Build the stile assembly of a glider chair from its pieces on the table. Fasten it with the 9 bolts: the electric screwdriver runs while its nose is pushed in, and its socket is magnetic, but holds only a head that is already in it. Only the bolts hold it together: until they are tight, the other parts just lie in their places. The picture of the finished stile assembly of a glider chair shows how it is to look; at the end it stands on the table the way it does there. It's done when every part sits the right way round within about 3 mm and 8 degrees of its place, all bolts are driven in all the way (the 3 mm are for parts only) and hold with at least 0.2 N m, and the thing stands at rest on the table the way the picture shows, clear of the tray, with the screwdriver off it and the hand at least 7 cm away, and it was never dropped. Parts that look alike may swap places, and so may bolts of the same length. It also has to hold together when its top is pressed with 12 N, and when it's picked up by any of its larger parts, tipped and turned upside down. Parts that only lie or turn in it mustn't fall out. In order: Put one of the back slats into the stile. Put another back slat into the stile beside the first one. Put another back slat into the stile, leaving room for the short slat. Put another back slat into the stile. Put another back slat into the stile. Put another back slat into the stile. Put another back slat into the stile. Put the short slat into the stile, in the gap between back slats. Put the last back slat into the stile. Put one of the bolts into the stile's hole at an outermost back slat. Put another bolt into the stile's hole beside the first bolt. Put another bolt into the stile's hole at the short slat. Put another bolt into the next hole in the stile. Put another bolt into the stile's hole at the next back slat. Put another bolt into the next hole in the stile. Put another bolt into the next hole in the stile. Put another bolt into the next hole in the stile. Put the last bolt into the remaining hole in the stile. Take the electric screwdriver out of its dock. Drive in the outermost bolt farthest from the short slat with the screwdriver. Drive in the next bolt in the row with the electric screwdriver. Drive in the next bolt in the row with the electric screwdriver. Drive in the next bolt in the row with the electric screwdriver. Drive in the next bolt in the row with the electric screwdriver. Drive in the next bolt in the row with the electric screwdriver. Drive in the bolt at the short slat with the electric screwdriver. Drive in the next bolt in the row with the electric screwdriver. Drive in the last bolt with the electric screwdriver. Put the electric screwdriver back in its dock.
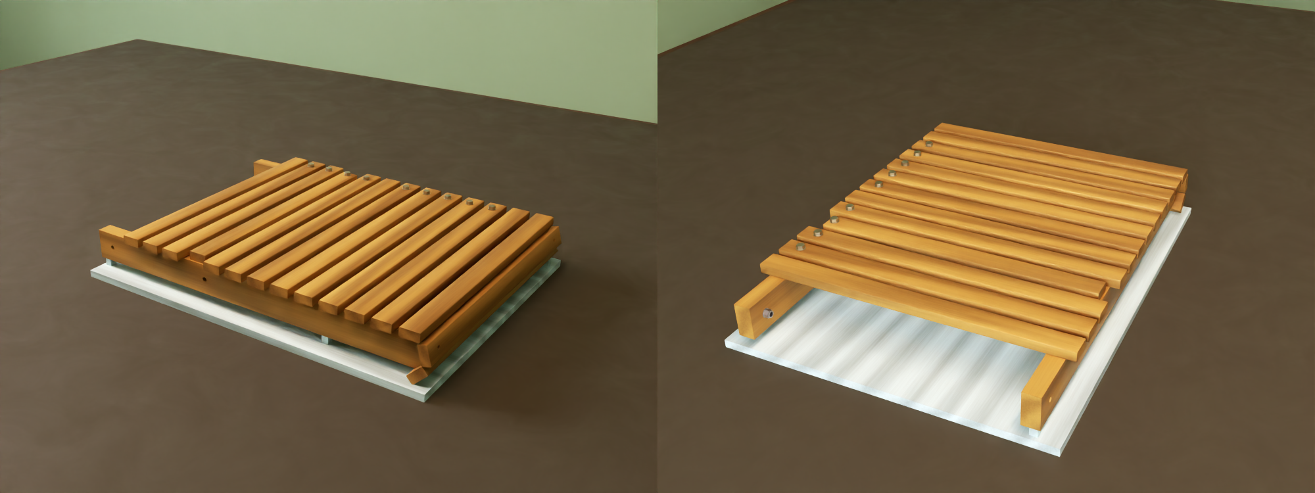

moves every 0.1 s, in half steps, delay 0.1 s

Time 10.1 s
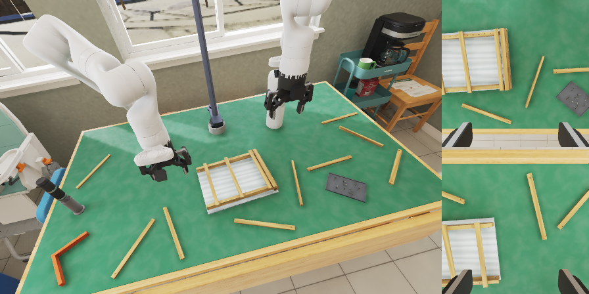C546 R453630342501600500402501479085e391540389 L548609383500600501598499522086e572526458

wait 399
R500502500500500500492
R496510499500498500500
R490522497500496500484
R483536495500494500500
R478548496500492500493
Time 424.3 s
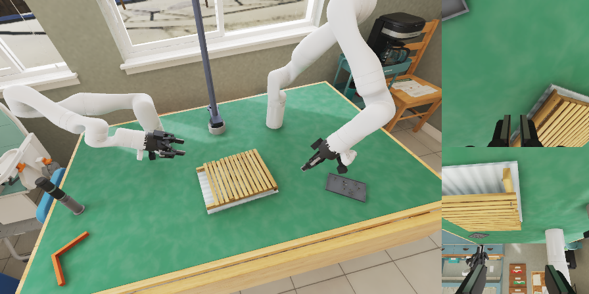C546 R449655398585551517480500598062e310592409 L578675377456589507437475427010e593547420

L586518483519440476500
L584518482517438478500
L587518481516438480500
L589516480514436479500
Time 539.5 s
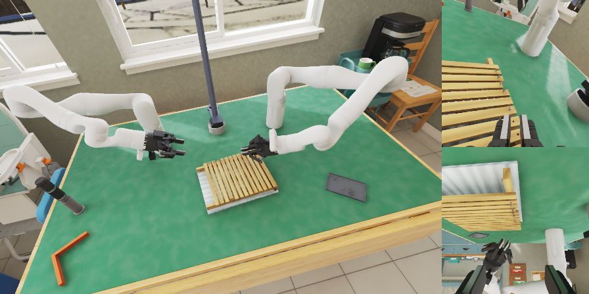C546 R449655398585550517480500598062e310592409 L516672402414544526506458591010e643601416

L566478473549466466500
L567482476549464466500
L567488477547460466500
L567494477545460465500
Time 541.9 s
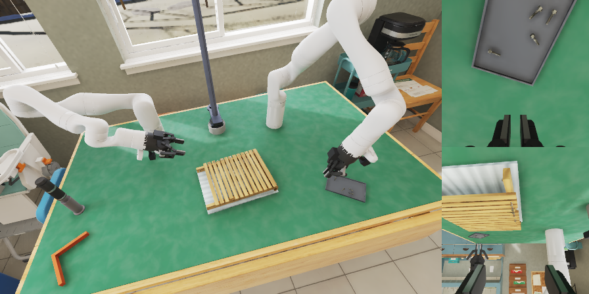C546 R449655398585551517480500598062e310592409 L599681371475597501494499400010e593548419

L564516479507438481500
L560514480505442483500
L549512481502450486500
L537512486501462490500
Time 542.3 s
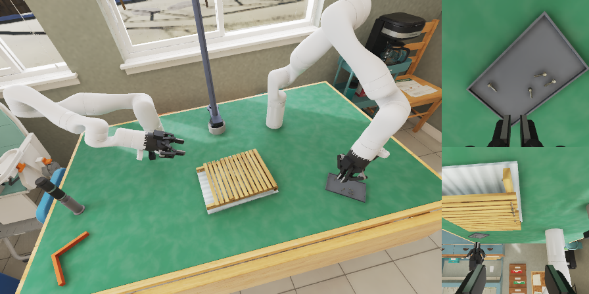C546 R449655398585551517480500598062e310592409 L612684367488599497538501407010e588550414

L526510491502474492500
L517504492500484494500
L507502496499492498500
hold
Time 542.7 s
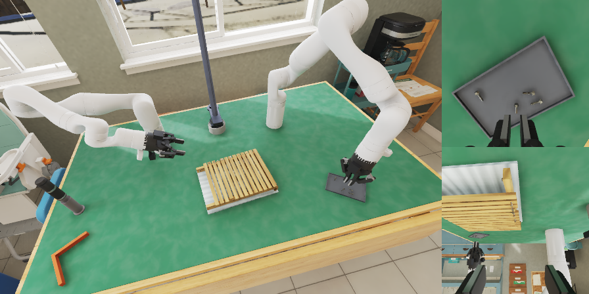C546 R449655398585551517480500598062e310592409 L617686365494600495553500415010e585552411

hold
hold
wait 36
L500502500
L500506500
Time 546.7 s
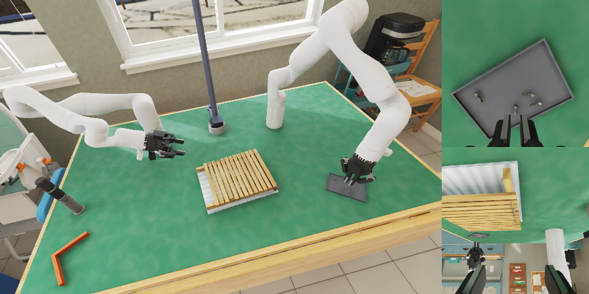C546 R449655398585550517480500598062e310592409 L618686365494600495554499416010e585552411

L500512500
L502518501
L502522501
L500524500500502500500
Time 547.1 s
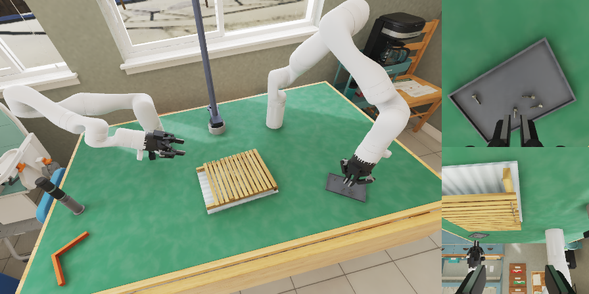C546 R449655398585550517480500598062e310592409 L618688365494600495554499416010e586553410

L500526500
L500526500
L500522500
L499514498
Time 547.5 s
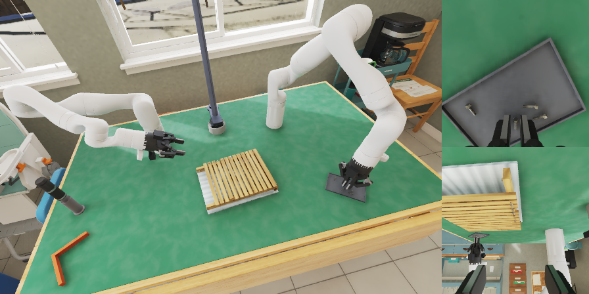C546 R449655398585550517480500598062e310592409 L618693365493600496553500415010e588556407

L500510500
L500508500
L502506501
hold
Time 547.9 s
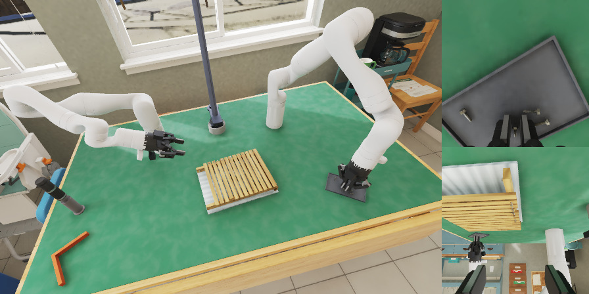C546 R449655398585550517480500598062e310592409 L618696365493600495553499415010e589557406

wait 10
L500504500500500500495
L500504500500500500495
L500504500501500498495
hold
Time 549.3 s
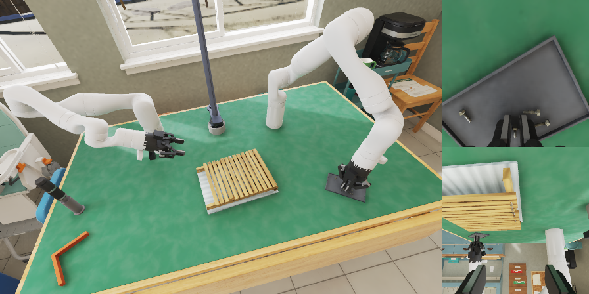C546 R449655398585550517480500598062e310592409 L618696365493600495553499415006e589557406

hold
hold
hold
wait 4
L499504502502500501500
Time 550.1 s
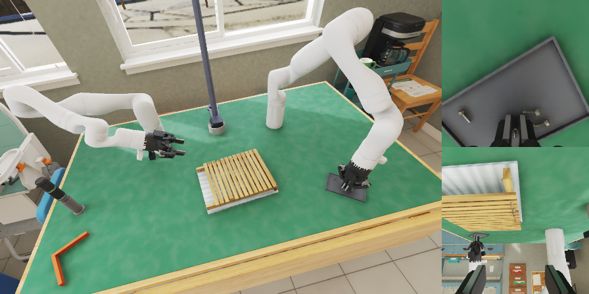C546 R449655398585550517480500598062e310592409 L618696365494600495553499415006e588557406

hold
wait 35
L499502502
L499496502
L498488501500502500500
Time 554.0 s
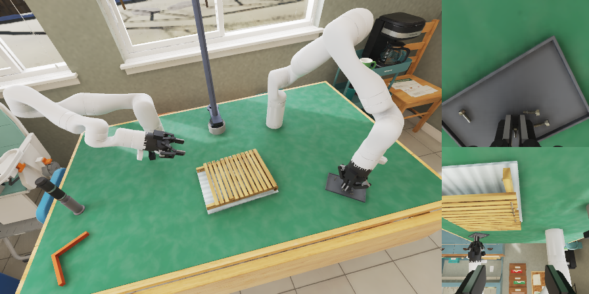C546 R449655398585550517480500598062e310592409 L618696365494600496553500415006e588557406

L496476501499506502500
L491470504499510502500
L483470508499520504500
L468468510500532508500
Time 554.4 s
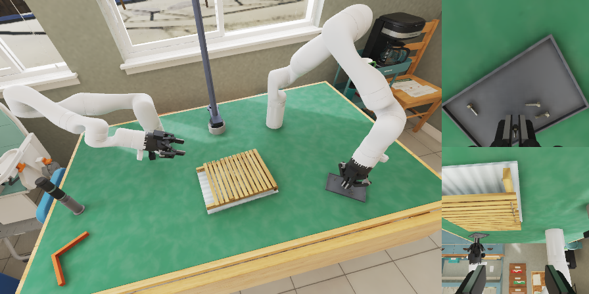C546 R449655398585550517480500598062e310592409 L617692365493600496550500413006e588555408

L458474517499544512500
L446480520496554513500
L443488525496560515500e546488534
L437492526495562519500e560494538
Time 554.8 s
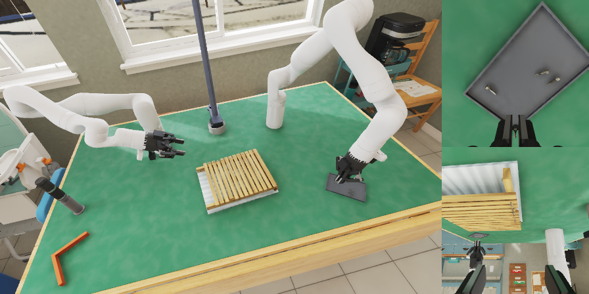C546 R449655398585550517480500598062e310592409 L609687368485599498521501402006e590551414

L440492522490562520500e564500537
L436492521488562520500
L438492522488562520500e544506521
L437494524486560521500
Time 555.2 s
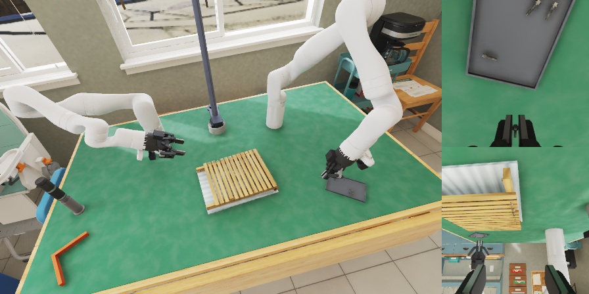C546 R449655398585550517480500598062e310592409 L595685373472596502476495403006e601550420

L441494525483558522500
L439490524483556524500
L439490524481556524500
L439494524478556525500
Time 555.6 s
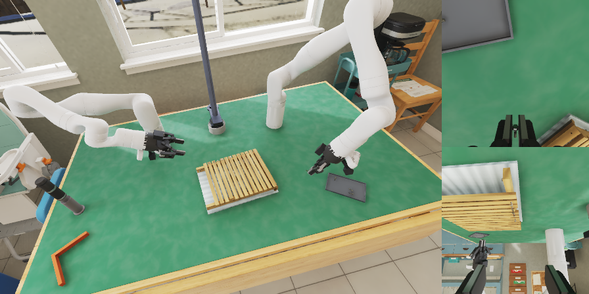C546 R449655398585550517480500598062e310592409 L582683378459591506439478424006e609552424

L439494524476556524500
L437492524474556526500
L435490523471556527500
L437492524469554529500
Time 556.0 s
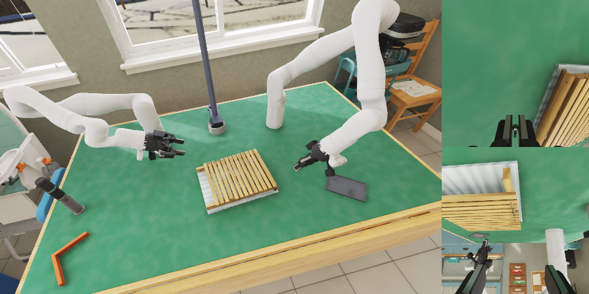C546 R449655398585550517480500598062e310592409 L569682384448585511420456460006e616555425

L434492529468554531500
L434492529466554530500
L434490529464552531500
L434492527462550533500
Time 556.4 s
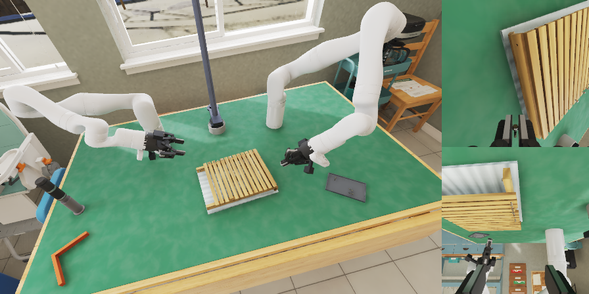C546 R449655398585550517480500598062e310592409 L555680389436576516424435505006e626563426

L434492527460546532500
L434492527458546532500
L435490525457544534500
L435490523457542535500
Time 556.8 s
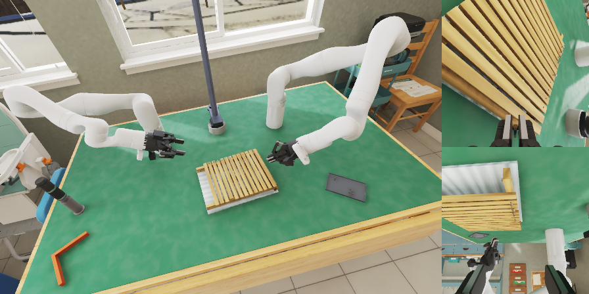C546 R449655398585550517480500598062e310592409 L542678395427565520450429549006e636574425

L435492523455540535500
L437490526453538534500e541600487
L435490525452536536500
L436490528452534538500
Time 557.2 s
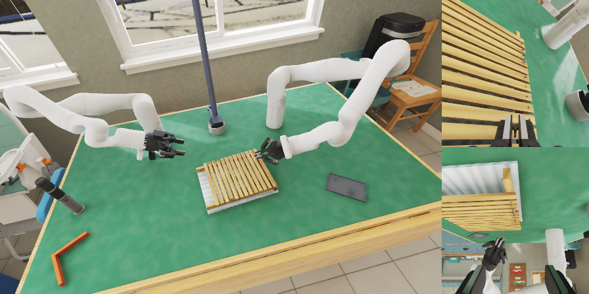C546 R449655398585550517480500598062e310592409 L528676400419553524487443581006e645593422

L437492526452530536500
L440494527453528534500
L446498520458522530500
L455504518466518524500
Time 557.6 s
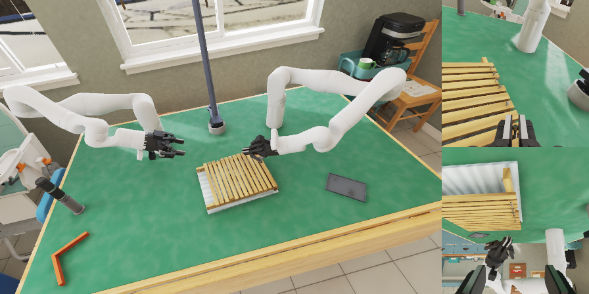C546 R449655398585550517480500598062e310592409 L515675405412540528519475595006e649615419

L466510511474512518500
L477518508484508512500
L484520506491504508500
L491522504
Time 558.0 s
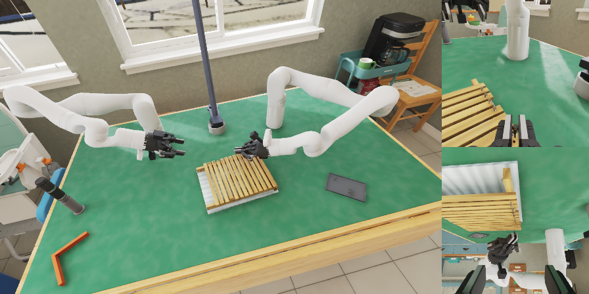C546 R449655398585550517480500598062e310592409 L507677408410533530531498595006e648630416

L495520503
L498514499
L498506499
hold
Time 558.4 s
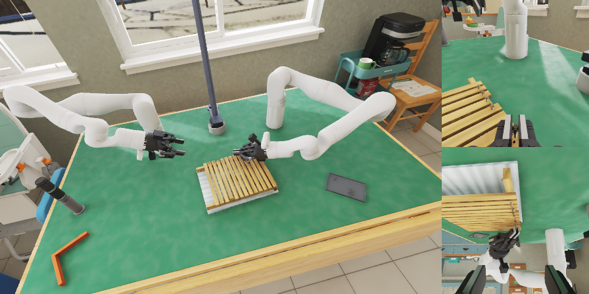C546 R449655398585550517480500598062e310592409 L506681409410532530531500595006e647634415

hold
L500500500
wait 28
L500502500
L500504500
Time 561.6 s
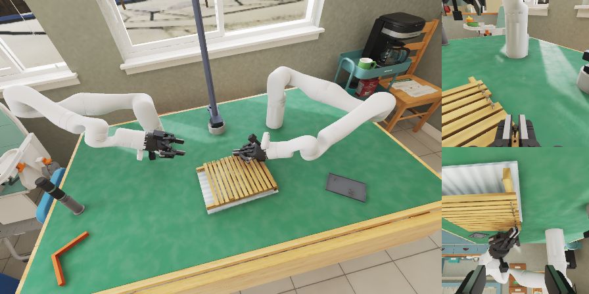C546 R449655398585550517480500598062e310592409 L505681409410532530531499595006e647634415

L500508500
L500508500
L500508500
hold
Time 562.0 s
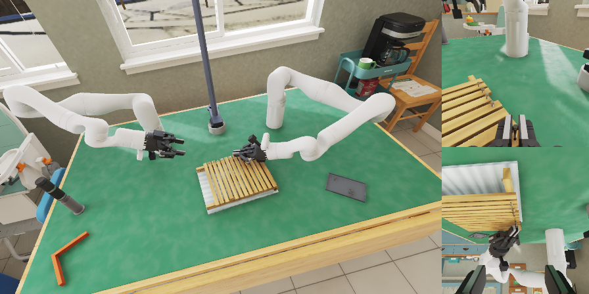C546 R449655398585550517480500598062e310592409 L505682409410532530531499595006e647635415

L500504500
hold
L498502499
L498502499
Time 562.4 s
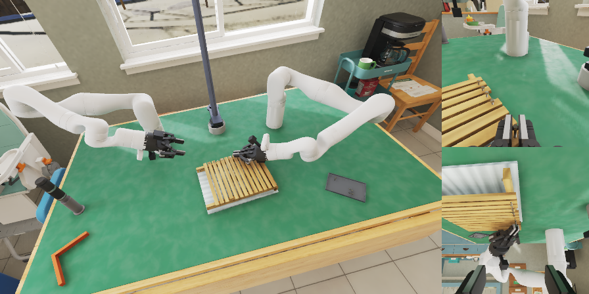C546 R449655398585550517480500598062e310592409 L505683409410532530531499595006e647636415

hold
L500504500
hold
hold
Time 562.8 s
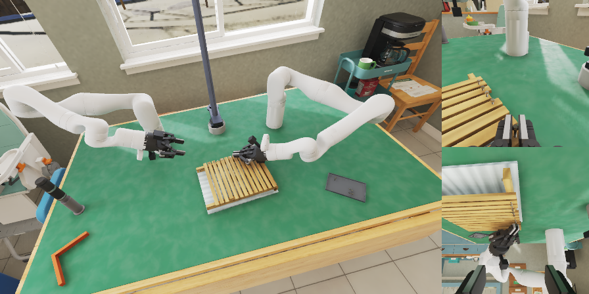C546 R449655398585550517480500598062e310592409 L505684409410532530531499595006e647636414

L500502500
hold
hold
hold
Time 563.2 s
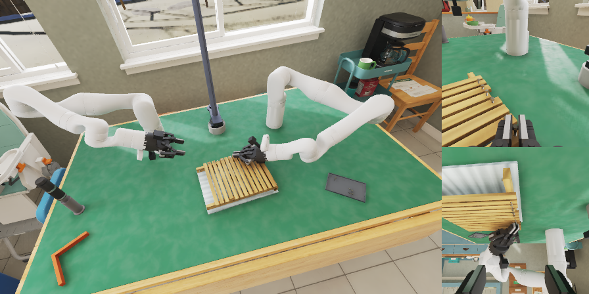C546 R449655398585550517480500598062e310592409 L505684409410532530531499595006e647637414

hold
hold
hold
hold
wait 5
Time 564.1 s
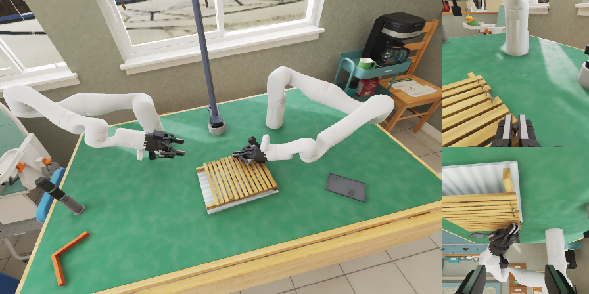C546 R449655398585550517480500598062e310592409 L505684409410532530531499595006e647637414

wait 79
L500500500500500500504
hold
hold
hold
L502498501
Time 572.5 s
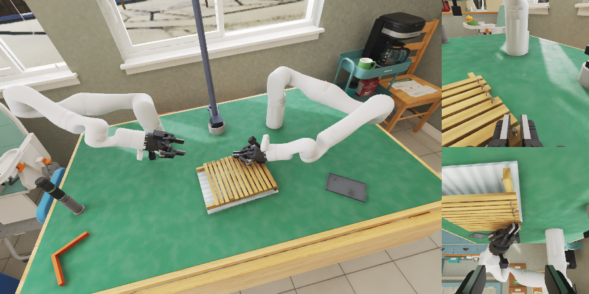C546 R449655398585550517480500598062e310592409 L505684409410532530531499595011e647637414

L502494501
L504488499
L510484495503500497500
L521480491506498493500
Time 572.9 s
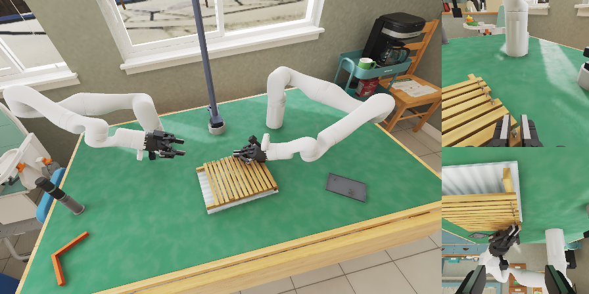C546 R449655398585550517480500598062e310592409 L506683409410532530531499595011e647636415

L535480485512494489500
L551482481518490482500
L566488473527486472500
L579496471535482466500
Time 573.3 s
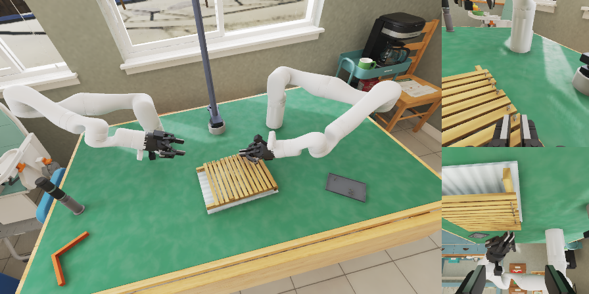C546 R449655398585550517480500598062e310592409 L514679405412539529525486596011e649624418

L589502465538476463500
L593504464539472459500
L596506463539470457500
L596508461539468457500
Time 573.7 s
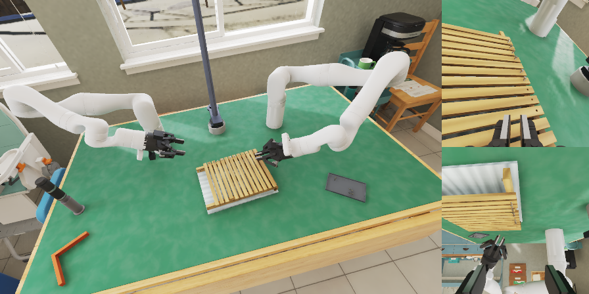C546 R449655398585551517480500598062e310592409 L533679398420555526499457590011e648600423

L597508459537466459500
L595508458535462458500
L597508459533460457500
L597510459530458459500
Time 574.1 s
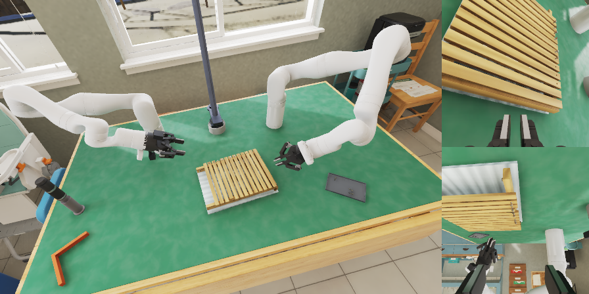C546 R449655398585551517480500598062e310592409 L553680390433571523462441571011e640580426

L598512457527456458500
L598512457526456460500
L598510455524454461500
L601510458520450460500
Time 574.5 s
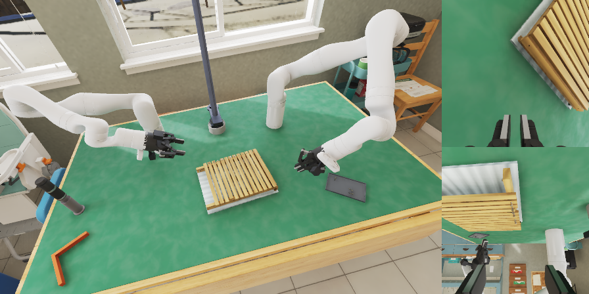C546 R449655398585551517480500598062e310592409 L574682381448583519427445540011e630567425

L599508458518450459500
L599506460515448461500
L599508460512448464500
L601508460508446463500
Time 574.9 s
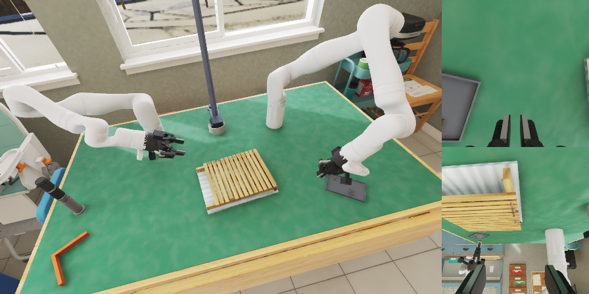C546 R449655398585551517480500598062e310592409 L595683372467593514406466502011e620561422

L596508461506446464500
L590506461504448466500
L580506467502454471500
L564506472501462475500e482502482
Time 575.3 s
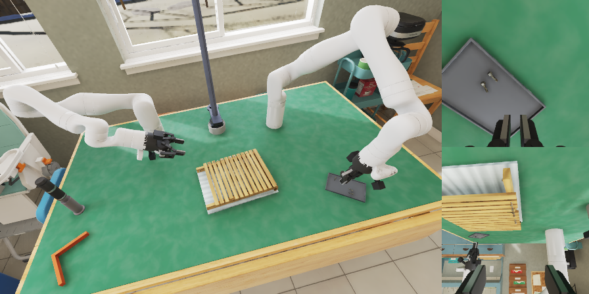C546 R449655398585551517480500598062e310592409 L615684364485599509407489464011e613559418

L550506479499472481500
L534506485499480487500
L519504493500490494500
hold
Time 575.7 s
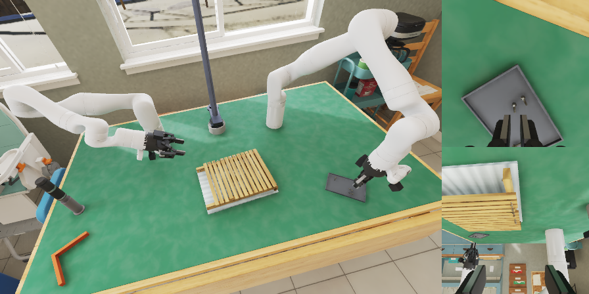C546 R449655398585551517480500598062e310592409 L624685360495600507416499446011e611560415

L500500500499500498500
hold
hold
hold
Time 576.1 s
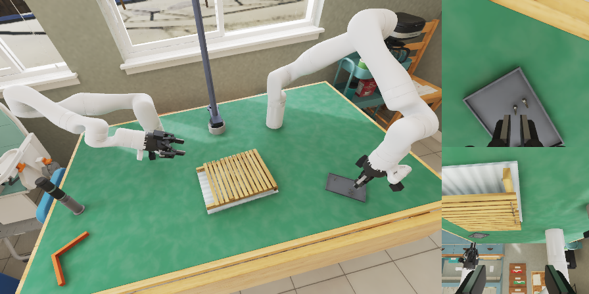C546 R449655398585550517480500598062e310592409 L624685360496600506416500446011e610559415

L500500500
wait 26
L500502500
L499506502
L496514505502498501500
L496520507502496501500
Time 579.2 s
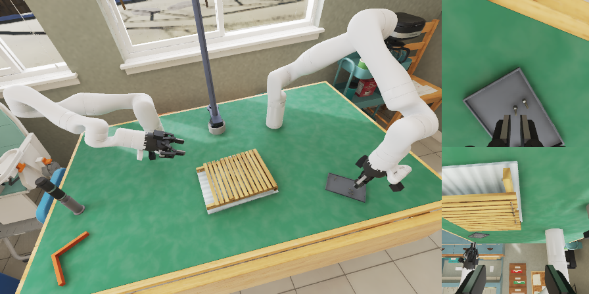C546 R449655398585550517480500598062e310592409 L624686360496600506416500446011e610560415

L494524507500494500500
L496526507498494499500
L496528507500496500500
L496524507500496500500
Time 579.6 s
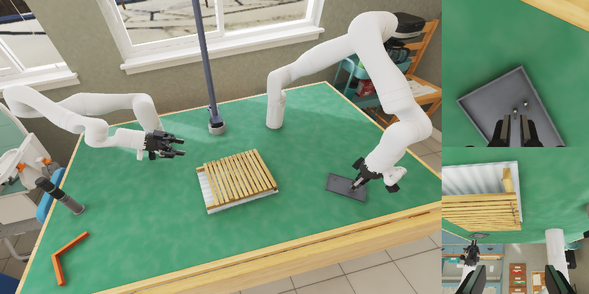C546 R449655398585550517480500598062e310592409 L623690361496600506418500443011e610561414

L496518505
L498514501
L499512502
L499510502
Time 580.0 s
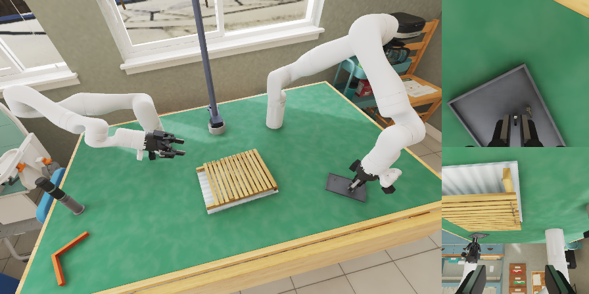C546 R449655398585550517480500598062e310592409 L623695362496600506419500442011e611562412

L499508502
L499510502
hold
hold
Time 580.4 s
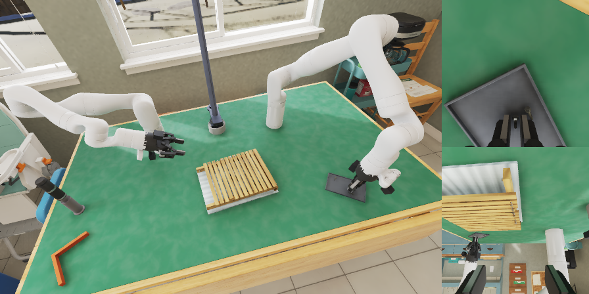C546 R449655398585550517480500598062e310592409 L623695363496600506419500442011e611562412

L499508502502500501490
hold
hold
L498508499
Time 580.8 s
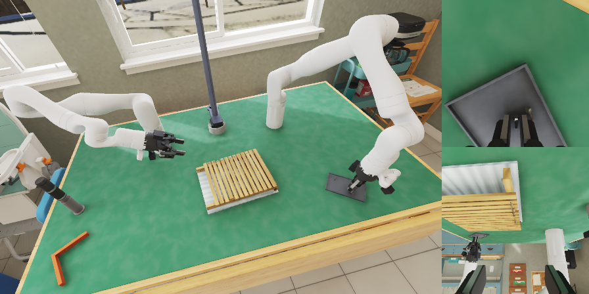C546 R449655398585550517480500598062e310592409 L623695363496600506419500442010e611563412

hold
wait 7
L498504499
L498500501
L494500507
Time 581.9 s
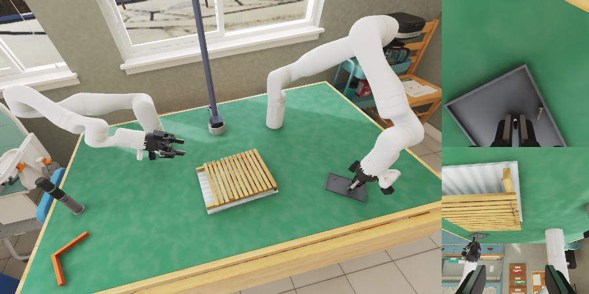C546 R449655398585550517480500598062e310592409 L623696363496600506419500442006e611563412

L487500515
L489502518
L493502510
L499502504500500500515
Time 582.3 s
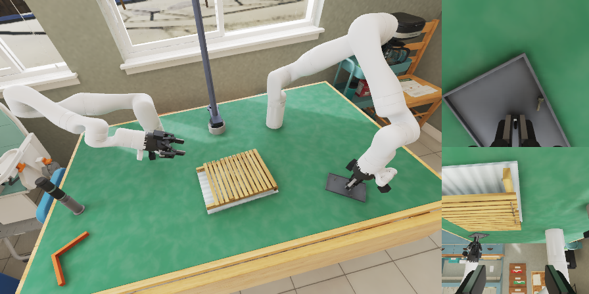C546 R449655398585550517480500598062e310592409 L621696365496600506419500442006e610561413

L499502502500500500505
hold
hold
hold
